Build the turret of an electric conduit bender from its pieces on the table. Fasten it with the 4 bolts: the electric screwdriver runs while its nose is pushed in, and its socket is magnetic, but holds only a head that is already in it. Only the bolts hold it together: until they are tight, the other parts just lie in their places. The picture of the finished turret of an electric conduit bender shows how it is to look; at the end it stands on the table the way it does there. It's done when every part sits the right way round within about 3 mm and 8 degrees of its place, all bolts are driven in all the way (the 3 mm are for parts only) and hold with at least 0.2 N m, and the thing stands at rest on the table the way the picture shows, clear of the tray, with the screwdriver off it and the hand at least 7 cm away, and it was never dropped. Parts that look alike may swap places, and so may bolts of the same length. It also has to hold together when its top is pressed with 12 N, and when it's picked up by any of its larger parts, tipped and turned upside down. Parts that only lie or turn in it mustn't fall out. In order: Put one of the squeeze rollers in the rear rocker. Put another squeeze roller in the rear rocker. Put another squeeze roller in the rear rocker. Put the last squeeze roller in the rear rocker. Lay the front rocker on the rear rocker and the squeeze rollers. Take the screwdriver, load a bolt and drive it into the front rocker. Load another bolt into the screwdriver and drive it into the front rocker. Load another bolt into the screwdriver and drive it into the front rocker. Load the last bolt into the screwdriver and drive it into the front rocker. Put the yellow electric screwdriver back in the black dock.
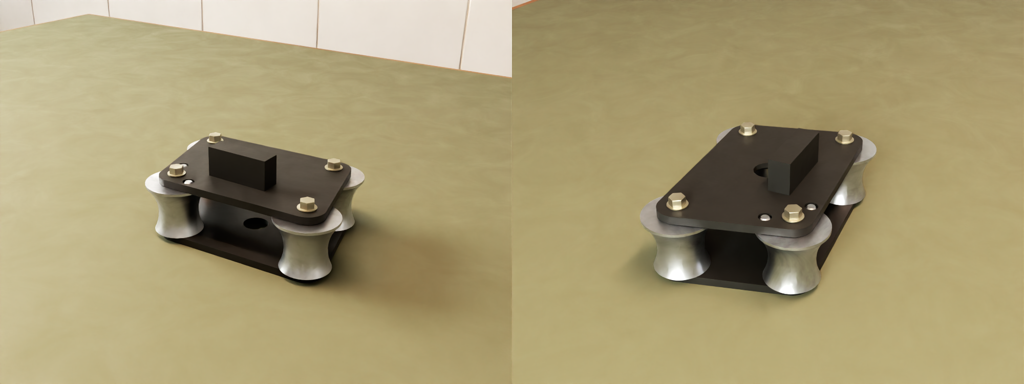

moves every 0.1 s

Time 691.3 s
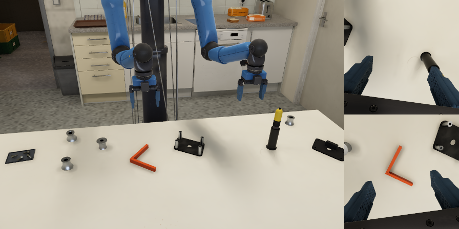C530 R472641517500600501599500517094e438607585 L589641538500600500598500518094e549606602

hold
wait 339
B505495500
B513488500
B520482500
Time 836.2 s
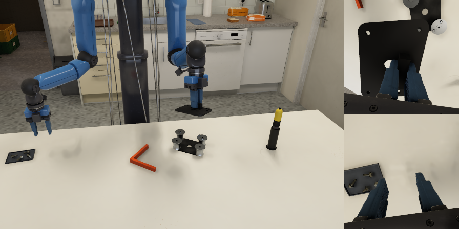C530 R354679517500600501597499523041e396611584 L526640511504597477573513567015e506611597

R491504498500516500500 L498529519505491503500
R491504498500517500500 L497533522506490503500
R491505498500518500500 L497536523506490503500
R491505498500518500500 L497536524506490503500
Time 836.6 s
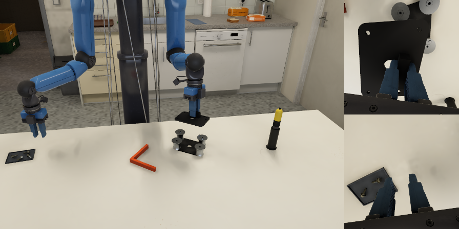C530 R350681516501600501600499497026e394611581 L525655520503599487562509578015e504612604

R491504498500518500500 L497536524507489503500
R491504498499518500500 L497535522507490503500
R491505498500518501500 L497533519505491502500
R490505498500518501500 L498530514503494502500
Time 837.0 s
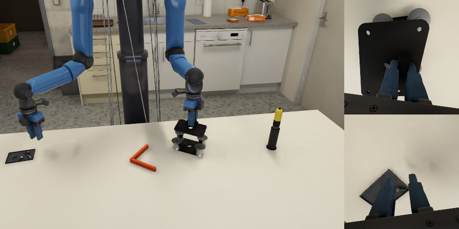C530 R346683514501600501595500469026e392611578 L524673530500600497548502588015e503612608

R490505497500518500500 L499526509502496501500
R491505497500518500500 L499519504
R491505497500518500500 L499512501
R491505498500518500500 L499504500
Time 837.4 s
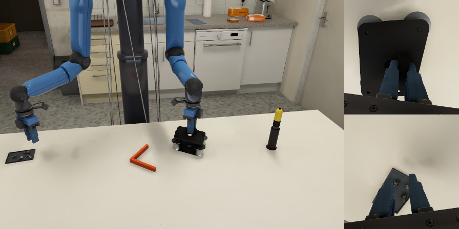C530 R342686513501600501583500444026e389610575 L524683532500600500545500589015e503612608

R491505498500517500500
R490505498499517500500
R490504498499518500500
R491504498500518500500
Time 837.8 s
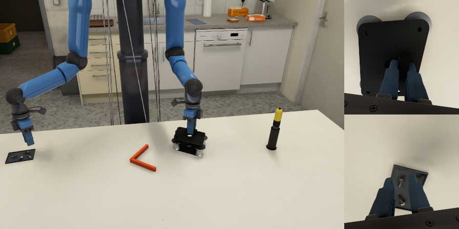C530 R338688512501600500564499423026e386610572 L523683532500600499545501589015e503612608

R491504498500518501500
R491505498500518501500
R492505498500518500500
R491504497500517500500
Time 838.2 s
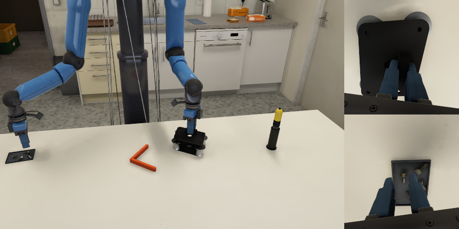C530 R334690511501600500540500408026e383609570 L523683532500600500545501589015e503612608

R492504498500515500500
R494503499500512500500
R496502499500508500500
R498501499500504500500
